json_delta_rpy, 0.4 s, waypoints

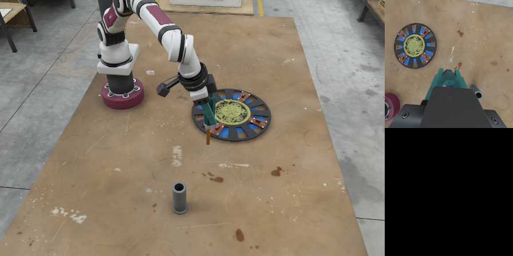R 376 -360 1006, 30 21 -93, 20 -97 -16, 28. Camera 385 -996 1563, -7 72 -69, 100 10 0

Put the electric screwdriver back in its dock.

{"arm": {"position": {"x": -43.8, "y": -95.9, "z": 8.7}, "rotation": {"roll": -6.7, "pitch": 1.6, "yaw": -27.1}, "grip": 0.01}}
